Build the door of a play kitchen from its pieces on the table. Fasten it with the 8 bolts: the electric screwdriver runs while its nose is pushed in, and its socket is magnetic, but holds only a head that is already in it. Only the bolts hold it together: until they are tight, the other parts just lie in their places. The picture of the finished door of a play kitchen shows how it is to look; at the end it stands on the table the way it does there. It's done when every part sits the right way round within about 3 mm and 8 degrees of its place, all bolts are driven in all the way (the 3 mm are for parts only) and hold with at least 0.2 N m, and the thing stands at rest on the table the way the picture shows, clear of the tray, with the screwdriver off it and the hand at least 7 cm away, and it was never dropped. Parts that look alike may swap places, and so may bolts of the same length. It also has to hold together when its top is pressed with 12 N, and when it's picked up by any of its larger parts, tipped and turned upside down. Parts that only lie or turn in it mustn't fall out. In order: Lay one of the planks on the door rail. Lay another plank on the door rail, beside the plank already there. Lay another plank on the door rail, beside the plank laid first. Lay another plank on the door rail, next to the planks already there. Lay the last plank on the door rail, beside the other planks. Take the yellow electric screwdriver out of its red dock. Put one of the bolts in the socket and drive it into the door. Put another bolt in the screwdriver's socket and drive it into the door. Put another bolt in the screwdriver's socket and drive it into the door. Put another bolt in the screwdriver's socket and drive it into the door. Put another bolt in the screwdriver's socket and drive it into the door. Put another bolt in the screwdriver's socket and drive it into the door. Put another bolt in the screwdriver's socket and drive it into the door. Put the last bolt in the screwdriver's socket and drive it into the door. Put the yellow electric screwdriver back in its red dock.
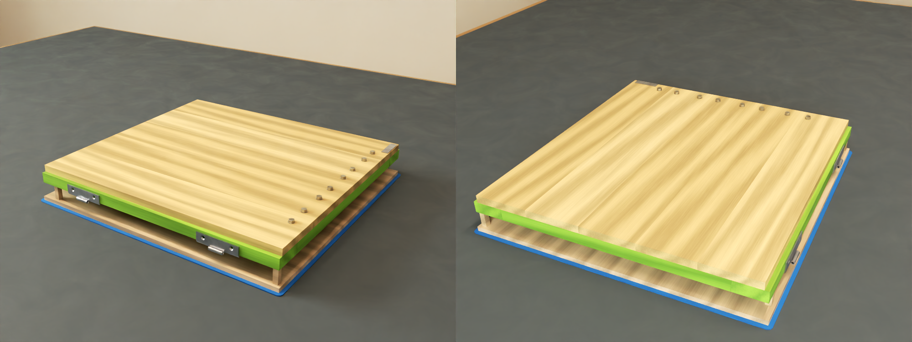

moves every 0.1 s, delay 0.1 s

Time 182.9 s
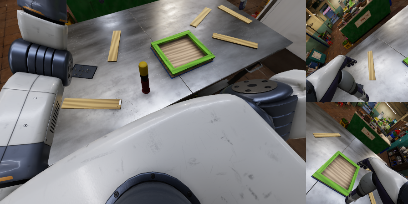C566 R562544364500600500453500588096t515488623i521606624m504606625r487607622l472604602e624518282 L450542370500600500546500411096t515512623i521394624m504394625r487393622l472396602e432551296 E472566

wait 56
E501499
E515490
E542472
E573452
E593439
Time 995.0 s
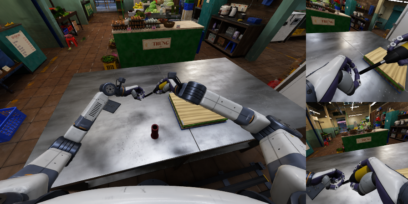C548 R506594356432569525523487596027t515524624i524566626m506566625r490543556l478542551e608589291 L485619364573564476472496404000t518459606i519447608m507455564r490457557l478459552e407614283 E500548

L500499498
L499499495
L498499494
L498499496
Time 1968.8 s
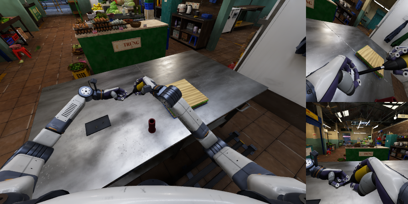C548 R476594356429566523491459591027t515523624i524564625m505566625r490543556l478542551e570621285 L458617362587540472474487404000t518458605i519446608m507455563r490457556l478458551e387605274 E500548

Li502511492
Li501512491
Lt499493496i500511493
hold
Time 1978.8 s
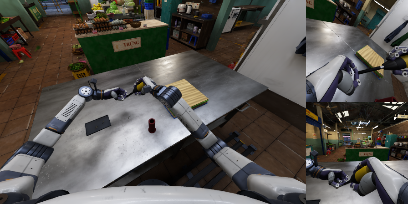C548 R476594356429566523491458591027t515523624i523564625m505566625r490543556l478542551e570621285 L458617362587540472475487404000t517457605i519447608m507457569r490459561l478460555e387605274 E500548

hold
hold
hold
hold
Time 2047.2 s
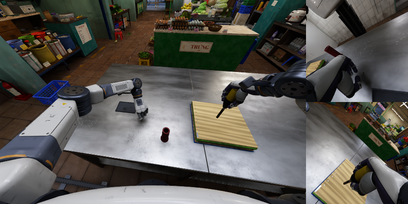C548 R581585324499600500500500600027t516524624i524565625m506567625r490543556l478542551e636576251 L476648347503600494467507594003t517466606i518440608m506456574r490459566l479461560e425574315 E500548

L497505498e500499500
L499504499
hold
hold
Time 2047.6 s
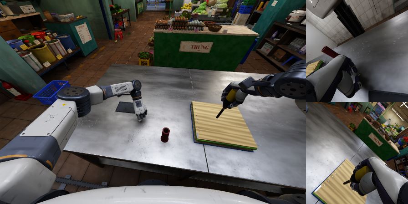C548 R581585324499600500500500600027t516524624i524565625m506567625r490543556l478542551e636576250 L475651346503600494467507594003t517466606i518440608m506456574r490459566l479461560e425574315 E500548

hold
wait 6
L500501500
L500502500
L500504500
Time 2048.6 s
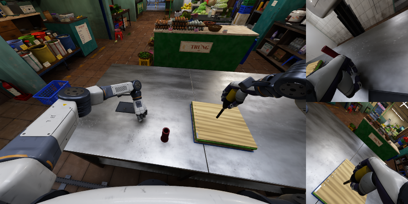C548 R581585324499600500500500600027t516524624i524565625m506567625r490543556l478542551e636576250 L475651346503600494467507594003t517466606i518440608m506456574r490459566l479461560e425575315 E500548

L500504500
L500504500
L500503500
L500503500
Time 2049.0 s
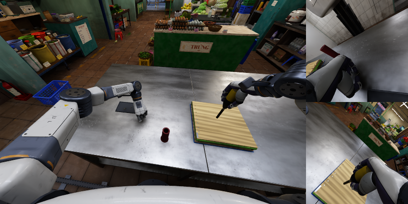C548 R581585324499600500500500600027t516524624i524565625m506567625r490543556l478542551e636576250 L475653347503600494467507594003t517466606i518440608m506456574r490459566l479461560e426576315 E500548

L500504500500501500500
L500500500500500500500t501501501
hold
hold
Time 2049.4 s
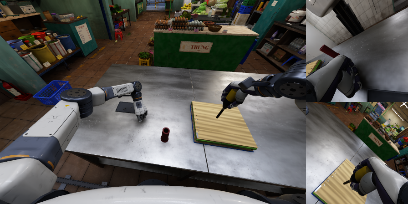C548 R581586324499600500500500600027t516524624i524565625m506567625r490543556l478542551e636576250 L475653347503600494467507594003t518466606i518440607m506456574r490459566l479461560e426576315 E500548

Lt500501501
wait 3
Lt500502501
hold
hold
L500501500500501500500
L500502500
L500503500500501500500t500499500i500501500
L500504500t500497499i500503499m500500498r500500498l500500498
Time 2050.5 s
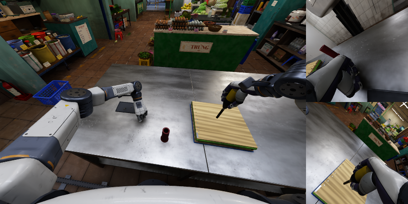C548 R581585325499600500500500600027t516524624i524565625m506567625r490543556l478542551e636576251 L475653347502600494468507595003t518466606i518440607m506456574r490459566l479461560e426576315 E500548

Lt500497499m500500497r500500497l501500497
L500504499i500503499m500500497
Lt500498500i500502499m500500497r499500497l501499497
Lt500498500m500500497r499500497
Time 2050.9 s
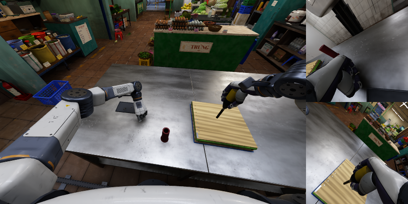C548 R581585324499600500500500600027t516524624i524565625m506567625r490543556l478542551e636576251 L475653347502600494468506595000t518464604i519443606m507456571r491459563l479461557e426576315 E500548

Lm500500497l500500498
Lt500498500i500501500m500500497r500500497l500500498
Lm500500497l500500498
Lm500500497r500499498l500499498
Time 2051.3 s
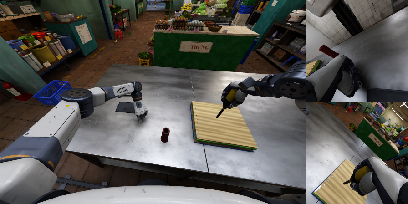C548 R581585324499600500500500600027t516524624i524565625m506567625r490543556l478542551e636576251 L475653347502600494468506595000t518462604i519444606m507456567r490459560l479460554e426576315 E500548

L500502499m500499498r500499498
Lt500499501l500499499
Li500501501r500499499
hold
Lt500499500
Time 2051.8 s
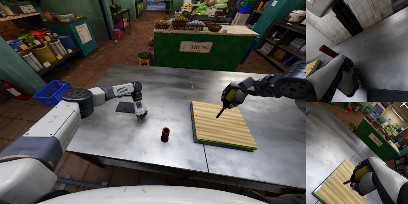C548 R581585325499600500500500600027t516524624i524565625m506567625r490543556l478542551e636576251 L475653347502600494468507595000t518462604i519444606m507455565r490458557l478459552e426576315 E500548

Lt500498500i500502500
L499500500
L499498500
L499497500t500499500
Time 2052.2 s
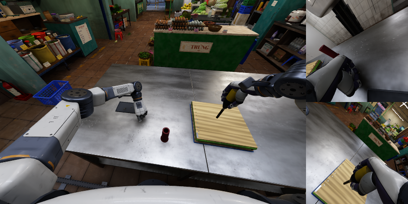C548 R581585324499600500500500600027t516524624i524565625m506567625r490543556l478542551e635576251 L475653347502600494469507595000t518460604i519446606m507455565r490458557l478459552e426576315 E500548

L500495500t500498500i500502500
L500492500
L501489500i500502499
L501486499t500497499
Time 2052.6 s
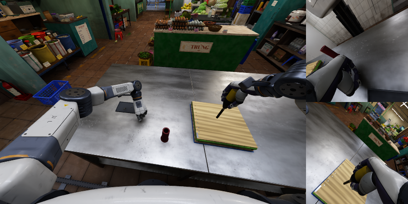C548 R581585324499600500500500600027t516524624i524565625m506567625r490543556l478542551e636576251 L475651347502600494468507595000t518460605i519446607m507455565r490458557l478459552e425574315 E500548

L500487499i501503499
hold
L500498500
Lt501497499
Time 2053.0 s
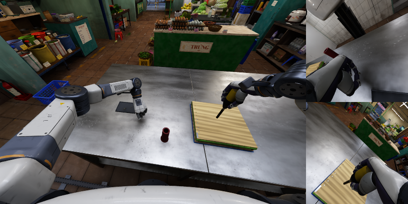C548 R581585324499600500500500600027t516524624i524565625m506567625r490543556l478542551e636576251 L475647347502600494468506595000t517459605i519446607m507455565r490458557l478459552e424573315 E500548

hold
hold
hold
Li500503498
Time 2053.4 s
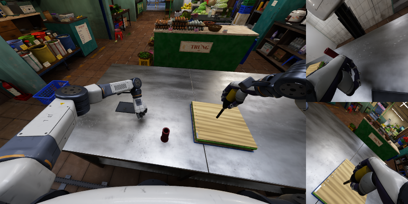C548 R581585324499600500500500600027t516524624i524565625m506567625r490543556l478542551e636576250 L475647347502600494468507595000t518459606i520446608m507455565r490458557l478459552e424573315 E500548

hold
hold
hold
hold
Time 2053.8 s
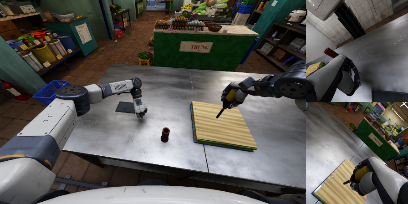C548 R581585324499600500500500600027t516524624i524565625m506567625r490543556l478542551e636576250 L475647347502600494468507595000t518459606i519446608m507455565r490458557l478459552e424573315 E500548

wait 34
Rm500488495
hold
hold
hold
hold
hold
Rm500488496
R499499500 L500493500
R498499501501500502500 L500481500500499500500
R497499502502501503500 L503475501500495500500e491485501
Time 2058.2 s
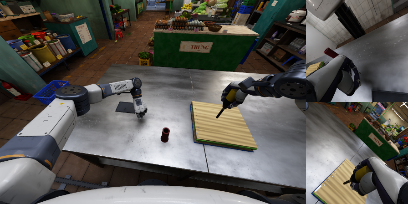C548 R581586325499600500500500600027t516524624i524565625m506567625r490543556l478542551e635576250 L475645347502600494468507595000t518459606i519446608m507455565r490458557l478459552e422571315 E500548

R495499502502501504500 L507478502499488500500t500497498
R494499504503501504500 L511486504499484500500
R494499505503501505500 L512491505499482500500
R493500505503501505500 L513495504499481501500
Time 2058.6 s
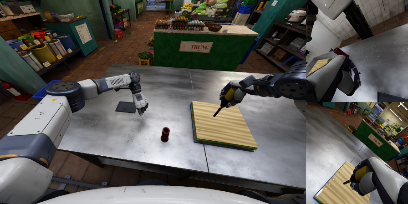C548 R579585326493600504502496600027t516524624i524565625m506567625r490543556l478542551e635579251 L479636348503600494452507588000t518459606i519446608m507455565r490458557l478459552e420568315 E500548

R493500504504501506500 L513496504499481501500e495498498
R493500505504501506500m500487495 L512497504499481500500
R494500505504501506500 L512497504499481500500
R493501505503501505500 L512498504499481500500
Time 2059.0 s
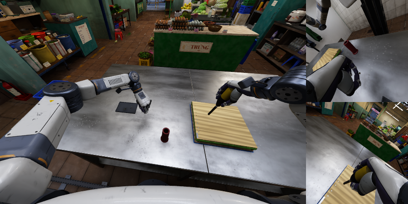C548 R576586328486599508504492600027t516524624i524565625m506567625r490543556l478542551e634583250 L483636349504600493432508573000t518459606i519446607m507455565r490458557l478459552e418568315 E500548

R493500505503502505500 L512497504499481500500e492497498
R492500505504502506500 L512496503499482500500
R492499504504501506500 L512495503499482500500
R493500504504501506500 L513495504499481500500
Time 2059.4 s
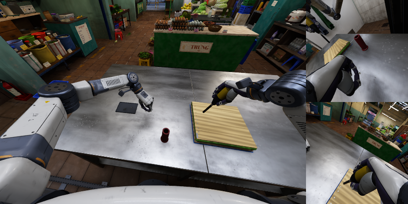C548 R572587331477596515507487599027t516524624i524565625m506567625r490543556l478542551e631589249 L489635351505600492414508549000t518459606i519446607m507455565r490458557l478459552e414568313 E500548

R494500505504501506500 L513495504499481500500
R493500505503501506500 L514495504499481501500t501497498e494492500
R493500505503501505500 L513496504500481501500
R493500505503501505500 L512496505499481500500
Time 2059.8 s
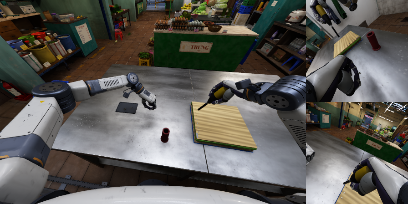C548 R569586333469593519510483598027t515524624i524565625m506567625r490543556l478542551e629593250 L495631353506600492403508524000t518459606i519447607m507455565r490458557l478459552e412564313 E500548

R492499505504502506500 L512495505499482500500i500502499
R492501504504502506500 L513496504499482500500e500487501
R492501505504501506500 L513496503499482500500
R493500505504501506500 L513496504498481500500
